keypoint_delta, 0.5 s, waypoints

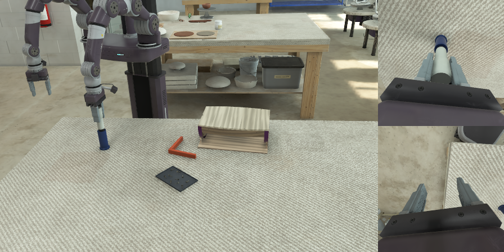R -791 659 1691, 0 100 0, 99 0 12, 68. L -434 681 1416, 0 100 0, -21 0 -98, 35. Base. Camera 841, -2 46 89, 100 4 0

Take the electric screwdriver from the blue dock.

R501500500 L500470499502500512498500492 B500500500
